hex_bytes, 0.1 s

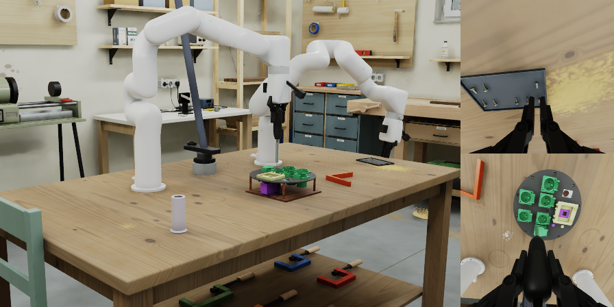R 173 228 1984, 0 100 -2, -60 -1 -80, 31. L 698 441 2428, -19 98 -8, 38 0 -92, 8. Camera 498, 0 18 98, 100 0 0

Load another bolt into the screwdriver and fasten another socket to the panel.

800800800800800800FFF800800800800800800E61
